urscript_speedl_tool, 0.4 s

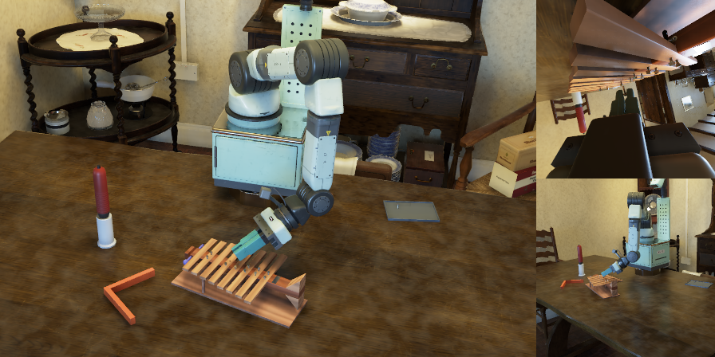R -32 978 1287, -79 51 -34, 37 -5 -93, 6. Camera 1072, 2 51 86, 100 -4 0

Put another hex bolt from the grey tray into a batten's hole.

speedl(in_tool([0.005, 0.001, 0.001, 0.00, -0.01, -0.01]), a=5)
rq_move(255)
